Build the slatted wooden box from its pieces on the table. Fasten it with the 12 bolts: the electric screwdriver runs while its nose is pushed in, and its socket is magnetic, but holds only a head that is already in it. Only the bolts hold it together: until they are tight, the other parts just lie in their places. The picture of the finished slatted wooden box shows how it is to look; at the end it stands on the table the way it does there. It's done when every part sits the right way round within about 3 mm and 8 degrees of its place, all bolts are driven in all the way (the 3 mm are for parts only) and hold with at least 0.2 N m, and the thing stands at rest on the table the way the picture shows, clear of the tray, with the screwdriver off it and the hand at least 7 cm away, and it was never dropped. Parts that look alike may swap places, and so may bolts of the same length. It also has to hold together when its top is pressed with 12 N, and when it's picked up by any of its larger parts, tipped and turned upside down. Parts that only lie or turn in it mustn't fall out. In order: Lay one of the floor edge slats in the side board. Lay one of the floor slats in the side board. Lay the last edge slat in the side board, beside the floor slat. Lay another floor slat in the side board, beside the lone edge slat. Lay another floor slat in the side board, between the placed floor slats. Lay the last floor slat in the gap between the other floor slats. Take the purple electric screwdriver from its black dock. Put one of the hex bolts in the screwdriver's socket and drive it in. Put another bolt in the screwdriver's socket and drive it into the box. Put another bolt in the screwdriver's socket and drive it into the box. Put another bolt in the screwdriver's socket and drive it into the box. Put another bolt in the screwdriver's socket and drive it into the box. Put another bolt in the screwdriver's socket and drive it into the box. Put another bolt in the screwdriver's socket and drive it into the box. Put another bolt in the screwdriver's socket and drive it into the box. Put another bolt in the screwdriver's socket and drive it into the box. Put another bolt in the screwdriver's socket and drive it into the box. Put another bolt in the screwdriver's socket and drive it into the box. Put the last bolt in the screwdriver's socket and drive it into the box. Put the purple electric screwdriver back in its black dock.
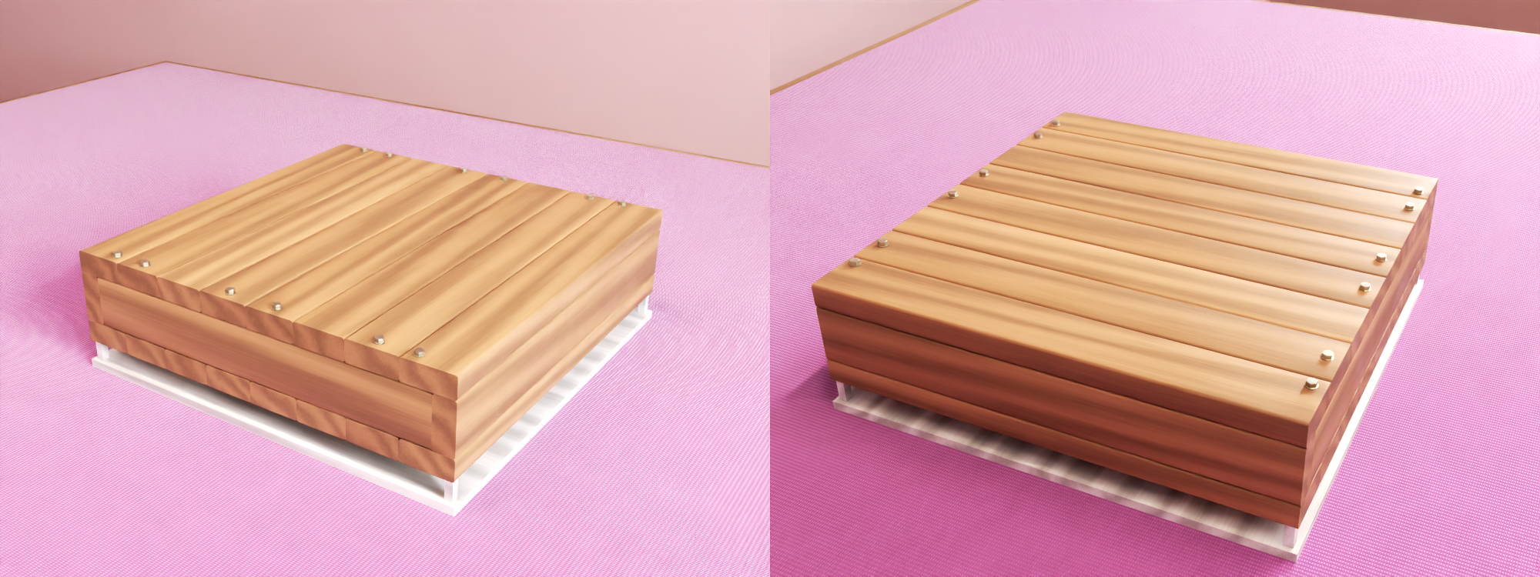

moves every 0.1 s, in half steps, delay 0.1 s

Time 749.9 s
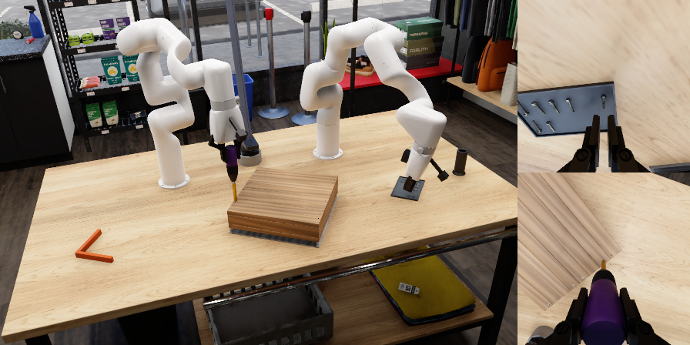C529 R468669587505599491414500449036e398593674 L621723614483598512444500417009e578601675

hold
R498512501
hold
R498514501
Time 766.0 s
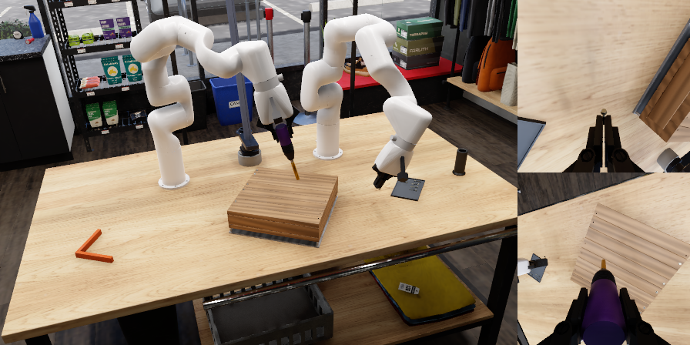C529 R510653586526597495403525493036e412594657 L591713606457590501411458484002e574598682

L433484481467544517500
L434482482467542517500
L433480481465542516500
L434482484465540516500
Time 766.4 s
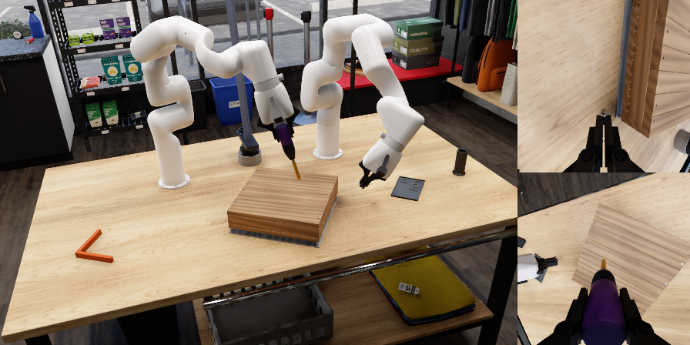C529 R511653586527596494404526493036e412594657 L578710602446584497418448522002e573597683

L434482484463540516500
L436484484463536516500
L431484481459536515500
L429482478457536514500
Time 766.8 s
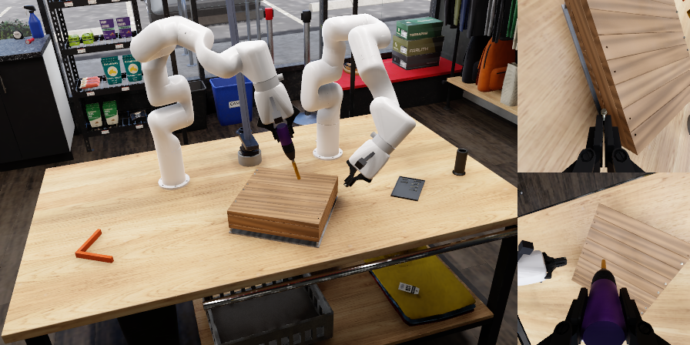C529 R511652586526596494404526493036e412594657 L562706598434575492437451561002e572597683

L431482481457536514500
L436482482457534514500
L434482482456532512500
L433480481454530511500
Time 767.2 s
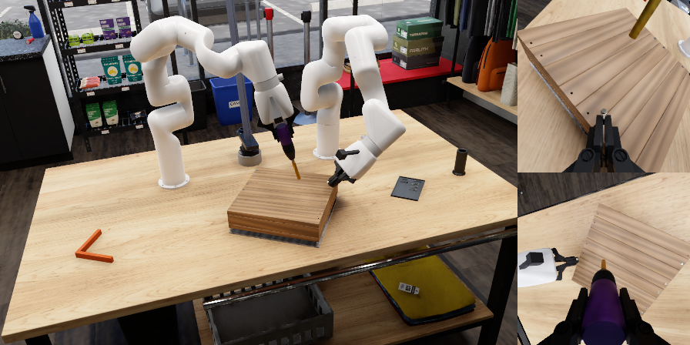C529 R511652586526596494404526493036e412594657 L548702594425565489460469587002e571597682

L434480484456528512500
L442486486462524511500
L444494486471518507500
L450500488483510504500
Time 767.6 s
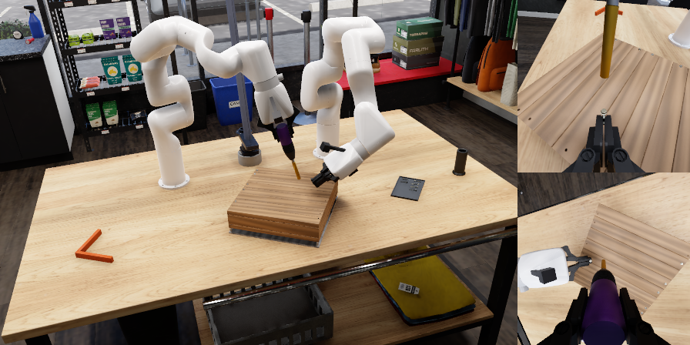C529 R511652586526596494404526493036e412594657 L535699591418555486480495598002e570598681

L459506492493504502500
L474506496498502501500
hold
L499500498
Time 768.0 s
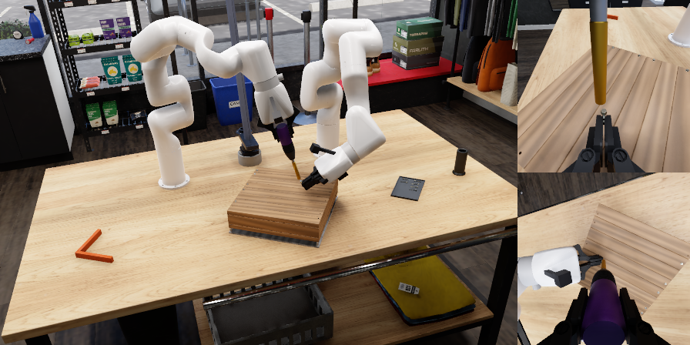C529 R511652586526596494404526493036e412594657 L528700589417553487484499599002e570599678

hold
hold
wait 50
L496496499
L495494497
